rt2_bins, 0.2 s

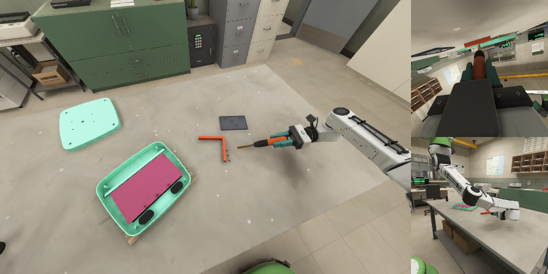R 717 -231 837, 28 92 -29, -94 32 9, 30. Base. Head -20 56. Camera 509 171 1363, 52 -19 -83, -34 -94 0

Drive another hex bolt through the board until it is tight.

0 129 132 118 129 128 127 254 128 128 128 128 128
